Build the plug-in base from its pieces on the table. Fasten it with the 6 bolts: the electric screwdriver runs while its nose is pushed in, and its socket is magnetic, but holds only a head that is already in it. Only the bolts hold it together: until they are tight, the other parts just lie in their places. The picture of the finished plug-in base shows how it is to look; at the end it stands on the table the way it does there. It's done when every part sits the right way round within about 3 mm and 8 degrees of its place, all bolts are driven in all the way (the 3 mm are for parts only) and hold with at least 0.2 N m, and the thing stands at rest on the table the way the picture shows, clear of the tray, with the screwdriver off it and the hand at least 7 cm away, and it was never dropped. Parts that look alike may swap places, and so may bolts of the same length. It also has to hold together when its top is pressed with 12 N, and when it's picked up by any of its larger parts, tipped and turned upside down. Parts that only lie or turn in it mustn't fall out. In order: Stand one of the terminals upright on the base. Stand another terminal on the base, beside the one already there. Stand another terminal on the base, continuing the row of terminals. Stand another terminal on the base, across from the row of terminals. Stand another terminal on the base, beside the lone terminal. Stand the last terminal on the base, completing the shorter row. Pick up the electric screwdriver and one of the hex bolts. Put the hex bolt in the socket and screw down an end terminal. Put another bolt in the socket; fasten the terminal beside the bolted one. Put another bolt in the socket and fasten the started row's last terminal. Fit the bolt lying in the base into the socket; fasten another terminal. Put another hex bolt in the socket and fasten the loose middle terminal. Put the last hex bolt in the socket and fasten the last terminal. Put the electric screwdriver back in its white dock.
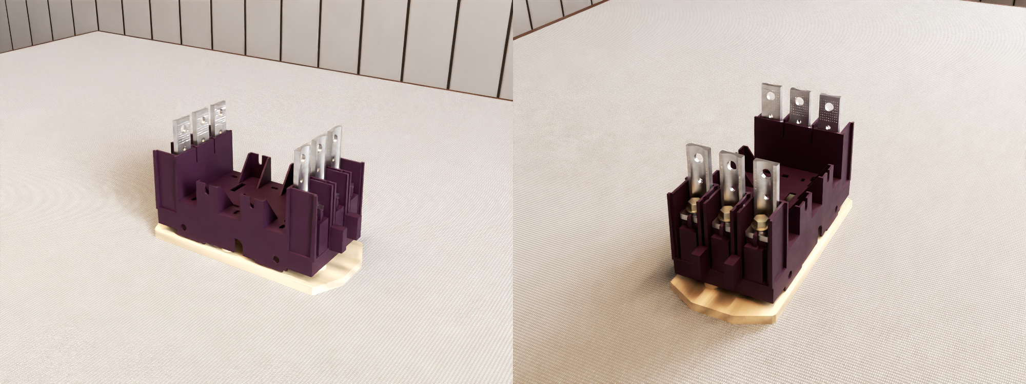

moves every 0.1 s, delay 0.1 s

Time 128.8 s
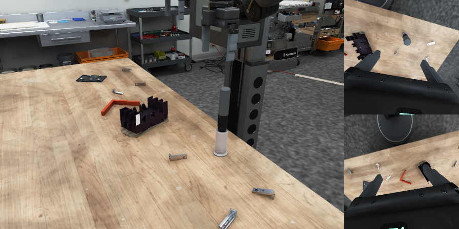C526 R500539567500600500545500411110e461466616 L530550453501600500546500411110e588462470

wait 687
R500498500 L500498500
R500492500e500492500 L500492500e500492500
R500483500e500483500 L500483500e500483500
R500476501e499476500 L500476501e500475499
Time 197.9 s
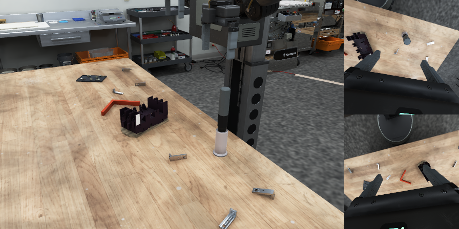C526 R500535567500600500545500411110e461463616 L530546453501600500546500411110e588458471

R500473501e499473499 L500473501e500472499
R500471501e499470499 L500471501e500470499
R500473500e499470498 L500472500e500471498
R500477500e498474498 L501477500e500474496
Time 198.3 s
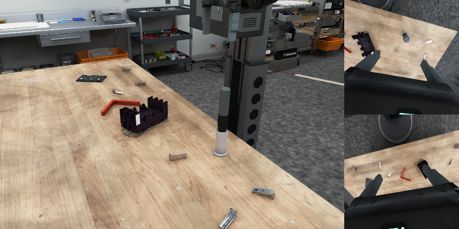C526 R500524567500600500545500411110e462451617 L530534453501600500546500411110e589447472

R500484500e497480497 L500483500e500480496
R500492500 L500492500
hold
hold
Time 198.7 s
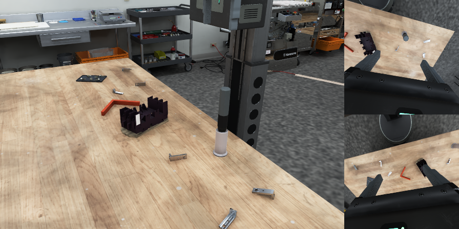C526 R500520567500600500545500411110e461447616 L530530453501600500546500411110e588442471

hold
hold
hold
hold
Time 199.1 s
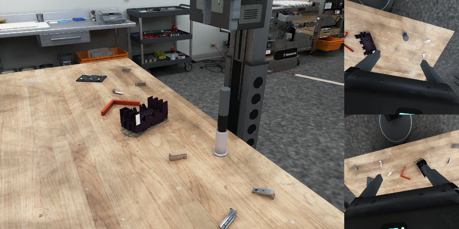C526 R500519567500600500545500411110e461446616 L530530453501600500546500411110e589442471

hold
L501499500
L503499499501501501500
L506499499501501502500
L509499498502501503500
L510499497502502503500
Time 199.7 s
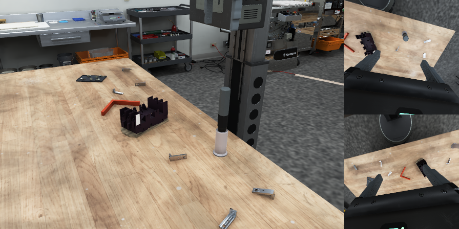C526 R500519567500600500545500411110e462446616 L532529453499600501545502411110e593443470

L511500497503503504500
L512500497503504505500e523506497
L513501498504504506500
L514502499504505507500
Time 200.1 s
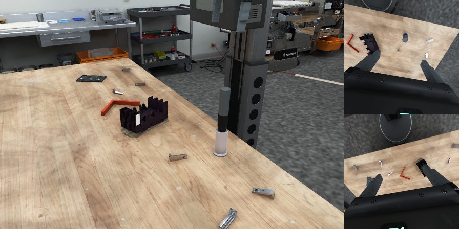C526 R500519567500600500545500411110e461446616 L537529451492600506540509409110e602447469

L514505500505506507500
L512506502505508508500
L510508504505509510500
L508510506506510511500
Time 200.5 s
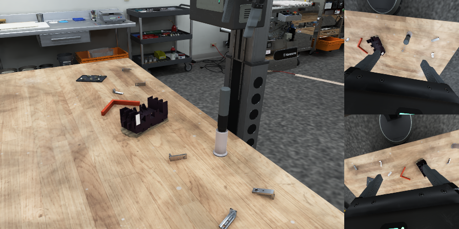C526 R500519567500600500545500411110e461446616 L542532452481597515529520406110e615456466

L505511509506512512500
L501512512506514513500
L496513515506515514500
L491514517506516515500e513541490
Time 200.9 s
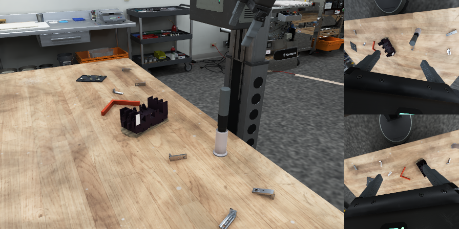C526 R500519567500600500545500411110e461446616 L544537456467590528506532405110e625471464

L486513521505518516500e507545488
L481512524504520517500e501546488
L477509527503522518500e494544487
L474506531503523519500e487543486
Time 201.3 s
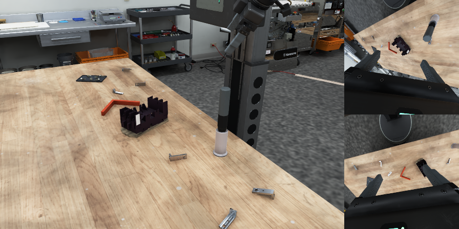C526 R500519567500600500545500411110e461446616 L537542465457578545472535411110e626490458

Re500500500 L470502533502525519500e480539486
L467500537500527520500
L468498539500526519500e467534486
L468493537499524518500e464522488
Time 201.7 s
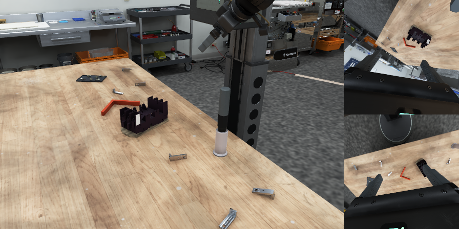C526 R500519567500600500545500411110e461446616 L524543479457565562433523429110e615506452

L470496536499521513500e460514488
L474498534498517507500e458509490
L476498531497514503500e457502491
L478499529496513501500e457495493
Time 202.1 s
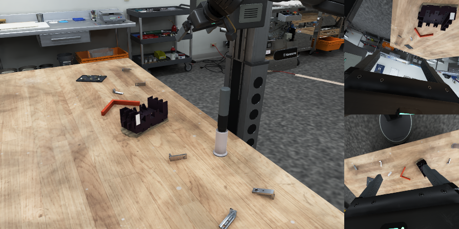C526 R500519567500600500545500411110e461446616 L512542494467560573413510452110e597510448

L481499528494513500500e456489495
L483497525492513500500e457483497
L486497522491512500500e459477500
L488497519489511499500e461473502
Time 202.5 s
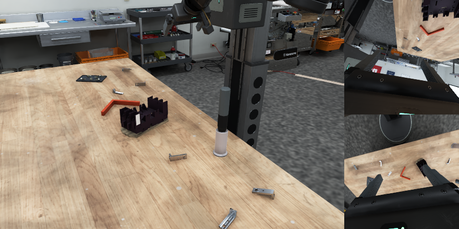C526 R500520567500600500545500411110e461446616 L504542505481567572405506469110e579503447

Re500500500 L490497515488510499500e464468505
L493498511486509498500e468466507
L494497505485507497500e472463510
L495497500485504496500e476462511
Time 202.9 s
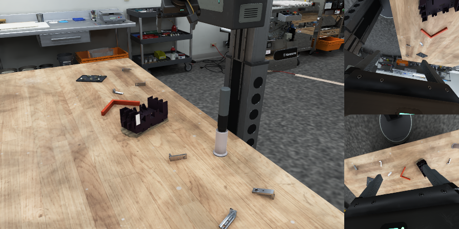C526 R500519567500600500545500411110e461446616 L500540511492580560402504482110e565489449

L497499494485499495500e481463512
L498498488484496495500e486463513
L499499484484493494500e489465514
L500497482484492495500e492466515
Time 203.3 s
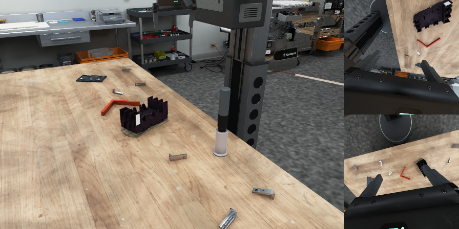C526 R500519567500600500545500411110e461446616 L499540507498591540402507479110e558474455

L500495480485491496500e495467515
L501495480486491497500e497471514
L502493480487492497500e498473514
L502493481488492498500e499476514
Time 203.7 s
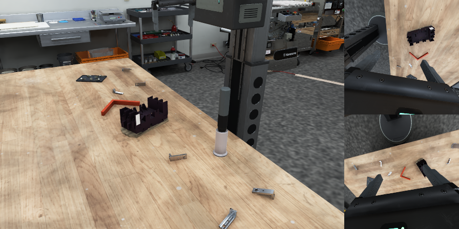C526 R500519567500600500545500411110e461446616 L499538499499598520407506465110e557461461

L502493483489493499500
L503493485491494499500e500482511
L503493487493495499500
L502494490494496499500e501487508
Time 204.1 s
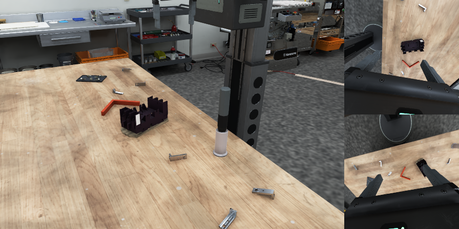C526 R500519567500600500545500411110e461446616 L500535492500600506411502455110e557454465

L501496492495497500500
L500497495497498500500
hold
hold
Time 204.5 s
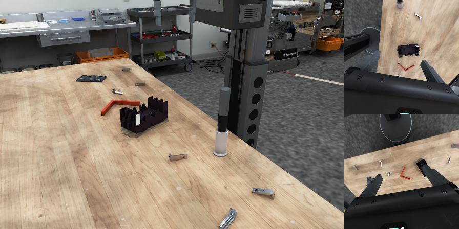C526 R500519567500600500545500411110e461446616 L501533489500600500413500452110e557451467

hold
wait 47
R497503501 L498502503501502501500
R493508503500501500500e497499506 L496505507502505501500
R488515504e497496510 L492509512503509503500
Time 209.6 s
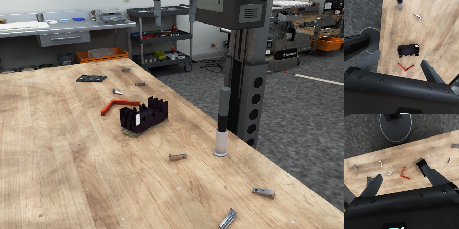C526 R500520568500600500545500411110e460446617 L500534490499600501411500454110e557452466

R483522505500502500491e496496513 L487513517504514504490
R477530507500503500500e493499514 L483517522505519506500
R472535509500503500481 L480520526506522508479
R468539509500503500500e478521509 L479522529507524510500e487515495
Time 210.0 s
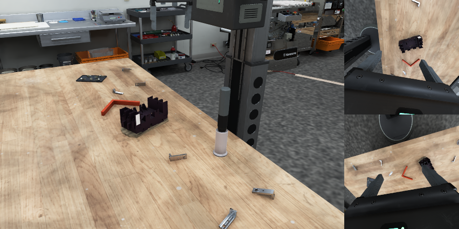C526 R491531570500600500542501409094e457447621 L495540497494600508403496475093e553457465

R465541509500503500490 L477523530506525511489
R466541509499503500500 L476523530506525512500
R468541510499504500491 L477523530505525512489
R468541509500504500500 L479522529504524513500
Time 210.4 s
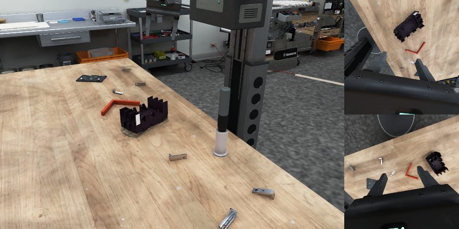C526 R477548574500600500538500407074e446460625 L485550510484597521402482510071e545465463

R468540508500505501490 L480521528504522513488
R469540508500507501500 L483518524503519512500
R470540508500509501490 L486514519502515510489e488514500
R470540508500512500500 L490510514501510507500
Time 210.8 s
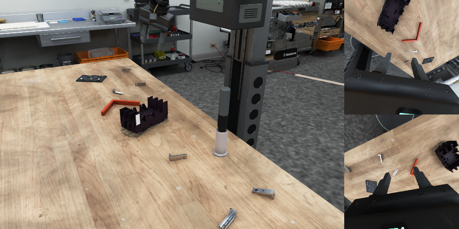C526 R464566577500600500529500404055e439474628 L477558521476592531414465537048e539473463

R468539509500515500490 L494506509501506505489
R467540509500518501500 L497503504
R467540508499519501492 L499501501500501501491
R468540508499519501500e492529511
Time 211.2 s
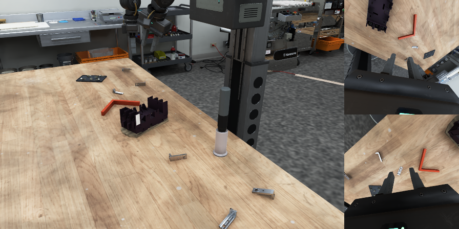C526 R450583581500600501507501400035e433488633 L475561524473590534420459543026e538475463

R468539509500519500500
R469538509500519500500
R469539508499519501500
R473539506499517501500
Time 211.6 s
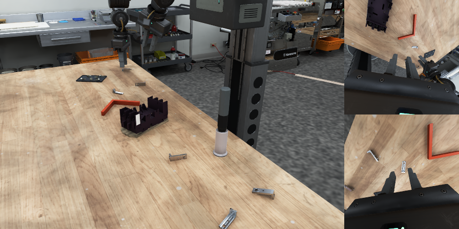C526 R436600585501600501479501402034e431500637 L475560524473590534420459544023e538475463

R476540506500516500500
R481534504500512500500
R487527502499508501500
R493519501499505501500
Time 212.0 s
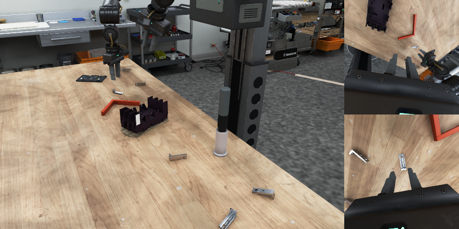C526 R427616587501600501459501409034e431512637 L474561524473590534420459544023e538475463

R497512501
R499506499
R500502499
hold
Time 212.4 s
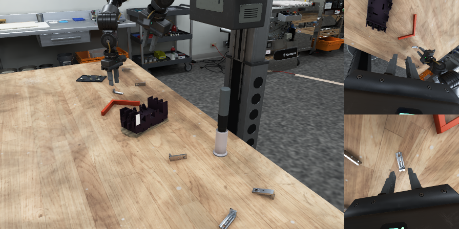C526 R425620587500600500457500410034e432514636 L475561524473590534420459544023e538475463

hold
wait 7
R500503501
R500506501
R500510500
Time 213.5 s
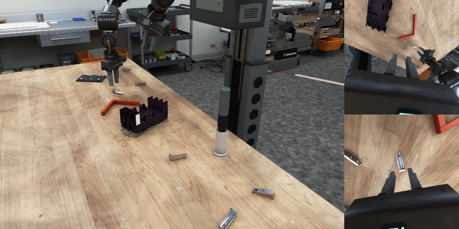C526 R425621587500600500457500410034e432515636 L475561524473590534420459544023e538475463

R500514500
R500516500
R500516500
R500513501
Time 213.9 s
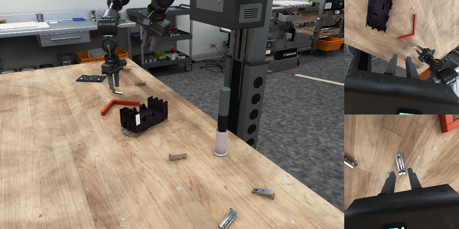C526 R425627587500600500457500410034e433520635 L475561524473590534420459544023e538475463

R500510502
R500507501
R500504500
R500502500
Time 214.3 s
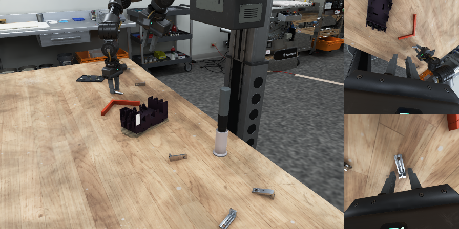C526 R425631588500600500457500410034e433522635 L475561524473590534420459544023e538475463

hold
hold
R500500500500500500466
hold
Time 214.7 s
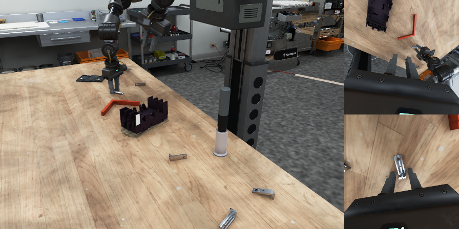C526 R425631588500600500457500410031e433522634 L475561524473590534420459544023e538475463

hold
hold
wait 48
R501498500 L500501501501501500500
R501495500 L498503502504502500500
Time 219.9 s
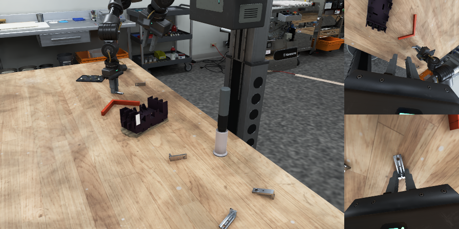C526 R425631588500600500457500410017e433522634 L475561524473590534420459544023e538475463

R501490499500501500500 L495507505507503501500
R502485498500502499500 L492512508511504502500
R505480494499504496500 L489518512515506503500
R510475490498506493500 L487523515519508505500
